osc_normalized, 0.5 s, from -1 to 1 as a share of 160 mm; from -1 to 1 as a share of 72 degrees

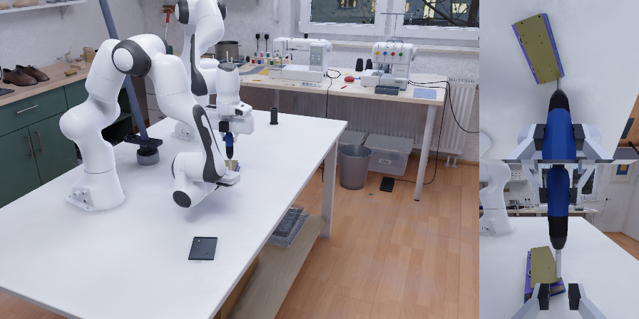R 440 -126 860, 0 100 -5, 100 0 0, 20. L 439 -49 955, -1 0 -100, 100 0 -1, 28. Camera 1158 -1452 1587, -40 82 -42, 90 42 -2

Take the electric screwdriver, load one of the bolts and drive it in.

[0.000, 0.000, 0.000, 0.000, 0.000, 0.000, 0.50, -0.001, 0.002, -0.028, 0.000, 0.000, 0.000, 1.00]
